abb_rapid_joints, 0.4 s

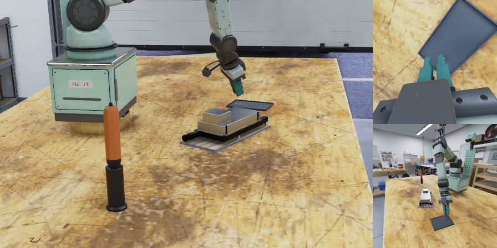R joints -11 59 24 110 -12 -7 0, 419 297 57, 17 47 -87, 58 -76 -29, 12. Camera 637 -1728 570, -19 94 -30, 98 19 -2
MoveAbsJ [-11.1,59.3,24.1,109.7,-12.5,-7.0,-0.3], vmax, fine, tool0;
g_MoveTo 11.5;

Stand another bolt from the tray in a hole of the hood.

MoveAbsJ [-5.0,61.0,27.9,113.7,-24.6,-16.2,-9.5], vmax, fine, tool0;
